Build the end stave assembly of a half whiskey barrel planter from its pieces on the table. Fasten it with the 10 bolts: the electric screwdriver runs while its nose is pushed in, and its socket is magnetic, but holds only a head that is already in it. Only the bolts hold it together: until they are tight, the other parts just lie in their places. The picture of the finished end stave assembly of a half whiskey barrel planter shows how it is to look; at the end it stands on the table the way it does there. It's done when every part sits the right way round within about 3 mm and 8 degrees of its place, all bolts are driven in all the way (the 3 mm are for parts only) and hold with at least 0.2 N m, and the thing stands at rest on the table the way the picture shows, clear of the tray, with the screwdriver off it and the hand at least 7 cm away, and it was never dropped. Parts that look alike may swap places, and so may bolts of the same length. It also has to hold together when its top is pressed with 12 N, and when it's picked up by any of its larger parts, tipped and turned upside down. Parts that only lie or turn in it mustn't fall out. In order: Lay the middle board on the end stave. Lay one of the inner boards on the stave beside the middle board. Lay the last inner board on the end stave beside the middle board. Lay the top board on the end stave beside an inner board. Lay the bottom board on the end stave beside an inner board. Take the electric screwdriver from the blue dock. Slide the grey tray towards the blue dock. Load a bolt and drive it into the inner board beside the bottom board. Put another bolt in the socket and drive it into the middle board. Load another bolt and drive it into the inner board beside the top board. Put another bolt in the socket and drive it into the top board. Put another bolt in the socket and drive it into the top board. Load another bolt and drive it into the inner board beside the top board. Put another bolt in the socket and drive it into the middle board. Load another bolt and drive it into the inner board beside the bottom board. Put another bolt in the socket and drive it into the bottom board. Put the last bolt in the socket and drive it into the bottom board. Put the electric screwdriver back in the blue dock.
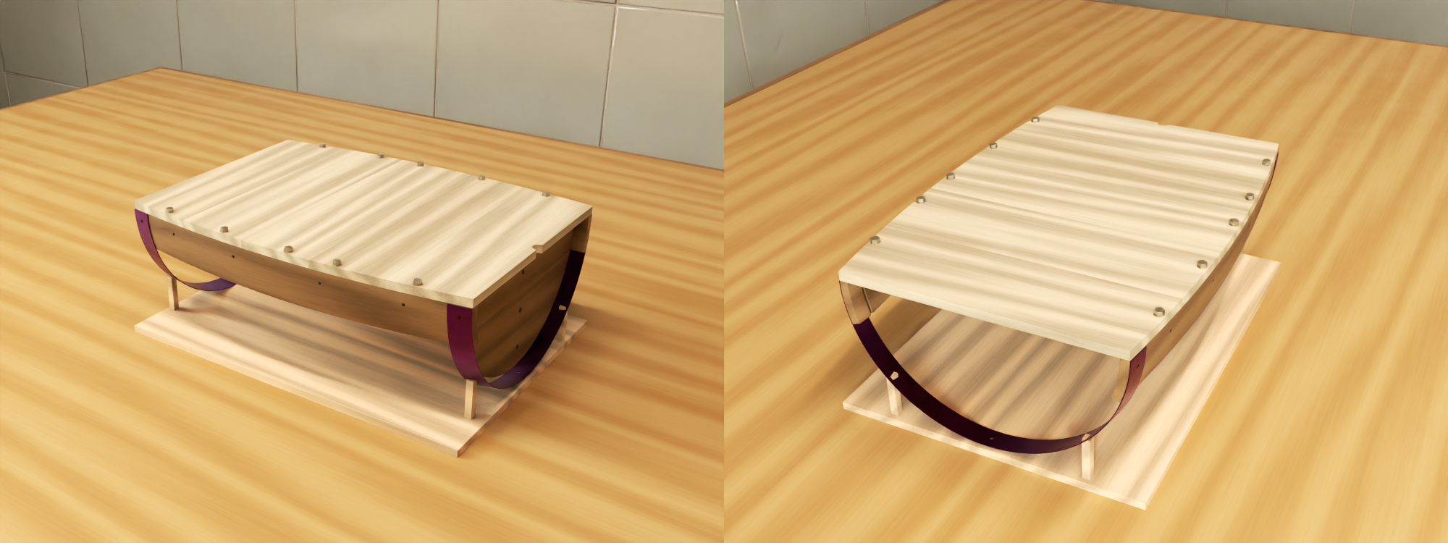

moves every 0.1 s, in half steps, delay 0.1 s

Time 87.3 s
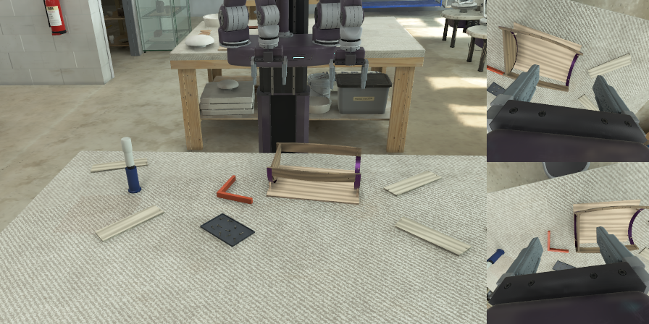C527 R520622641500600500599500488094e505508679 L585622623500600501599500488094e584510665

R499498502 L499498502
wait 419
L500500500500502500500
L504512493500510500500
L510526483500522500494
L518546471500538500500
L523562459498550500490
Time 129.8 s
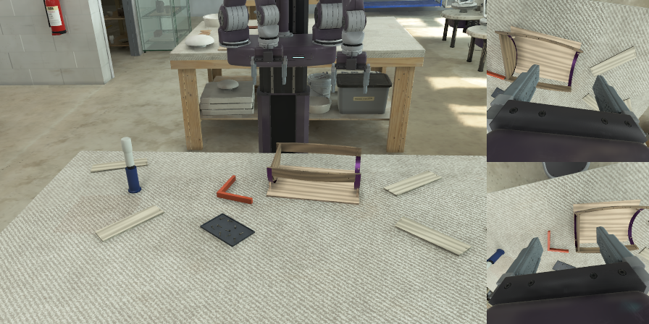C527 R520622641500600500599500488094e505508679 L587627620500600501597501476088e585512662

L526570453498556500500
L527570452498558499496
L528570454498560499500
L528570454498560499500
L526572455498558499500
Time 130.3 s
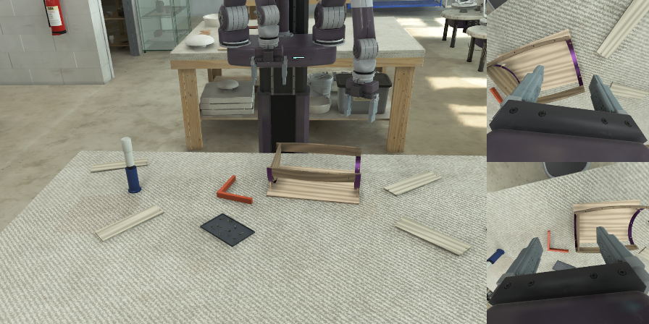C527 R520622641500600500599500488094e505508679 L595647606499600502570502428080e590529645

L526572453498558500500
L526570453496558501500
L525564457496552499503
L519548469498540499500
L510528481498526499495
